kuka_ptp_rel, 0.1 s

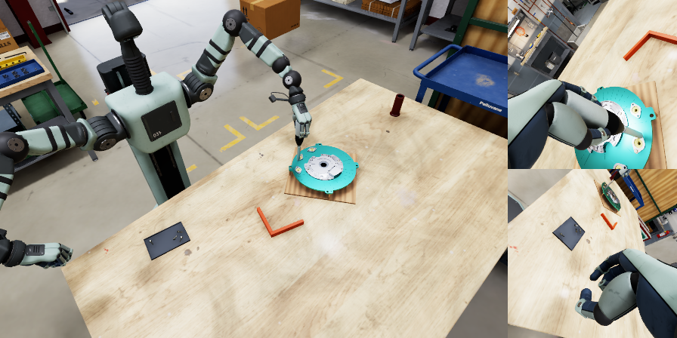R joints 155 51 -29 66 -41 -80 -81, 409 -511 195, 0 0 -100, 30 95 0, 7, tips 14 25 91, 15 54 92, 6 36 62, -8 34 55. L joints 163 28 -25 106 -16 -22 -42, 494 377 194, 2 -7 -100, -96 26 -3, 27, tips 9 -19 104, 20 -58 105, 5 -59 105, -8 -36 47. Torso joints 626. Base. Camera 1124 -329 983, -56 41 -72, 65 75 -7

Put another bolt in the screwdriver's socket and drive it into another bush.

R: PTP_REL {A1 0.13, A2 0.02, A3 -0.14, A4 0.05, A5 -0.06, A6 0.00, A7 -0.02}
L: PTP_REL {A1 0.66, A2 -0.26, A3 -0.13, A4 -0.31, A5 0.05, A6 -0.87, A7 0.31}
L: GRIP(11.3)
L: SET_thumb({thumb_x 0.2, thumb_y 1.0, thumb_z 0.0})
